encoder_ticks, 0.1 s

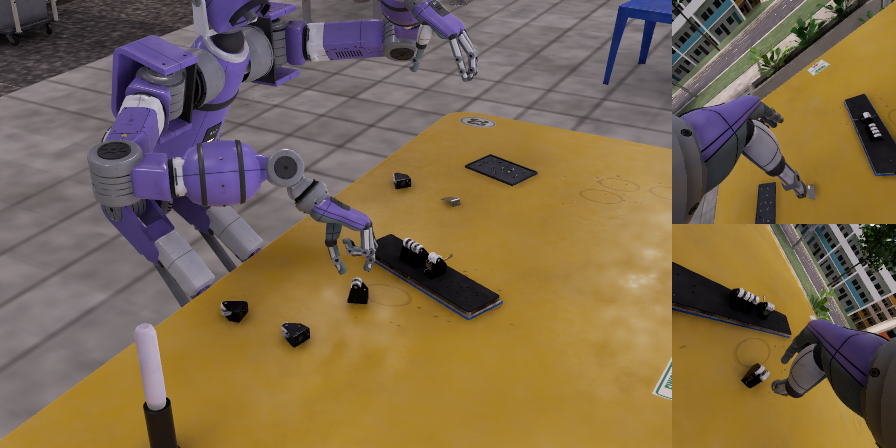R joints 110 66 -80 110 57 -51 17, 588 -257 82, 21 -18 -96, 85 52 9, 18, tips 14 24 124, 15 69 125, 6 44 75, -10 40 66. L joints 125 26 -46 95 57 -115 49, 572 108 341, 0 0 -100, -100 0 0, 96, tips 15 12 123, 21 -106 124, 4 -106 125, -13 -107 122. Torso joints 303. Base. Camera 1310 -1400 905, -49 73 -48, 84 54 -3
3295,2799,1134,3296,2699,1470,2239,18,14,24,124,15,69,125,6,44,75,-10,40,66,3470,2339,1527,3130,2692,738,2605,96,15,12,123,21,-106,124,4,-106,125,-13,-107,122,303,0,0,2048

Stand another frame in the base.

3292,2797,1133,3297,2693,1472,2243,17,15,25,124,15,69,125,6,44,75,-10,40,66,3471,2339,1527,3130,2692,738,2604,96,15,12,123,21,-106,124,4,-106,125,-13,-107,122,303,0,0,2048
